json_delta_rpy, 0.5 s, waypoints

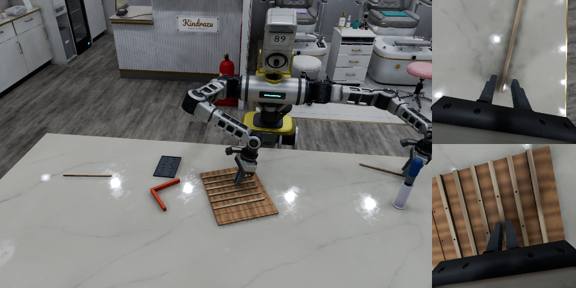R 436 -119 28, 13 -29 -95, -91 -41 0, 9. L 256 604 28, -7 -23 -97, -95 30 0, 32. Base. Camera 1492 -57 940, -82 -12 -57, -15 99 0

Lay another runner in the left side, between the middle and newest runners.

{"right": {"position": {"x": 0.2, "y": 0.0, "z": -2.0}, "rotation": {"roll": 0.1, "pitch": 0.0, "yaw": 0.0}, "grip": 0.18}, "left": {"position": {"x": 1.5, "y": -0.8, "z": -12.7}, "rotation": {"roll": 0.1, "pitch": 0.0, "yaw": 0.0}, "grip": 0.00}, "base": {"forward": -0.1, "left": 0.0, "turn_left": 0.0}}
